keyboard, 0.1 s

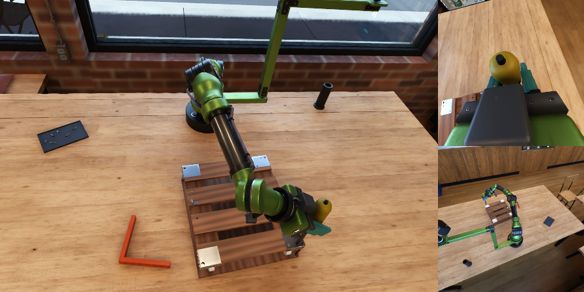R 276 574 308, 81 57 10, 12 0 -99, 40. Camera 778, 6 74 67, 100 -8 0

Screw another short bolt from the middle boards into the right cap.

> r1 x16
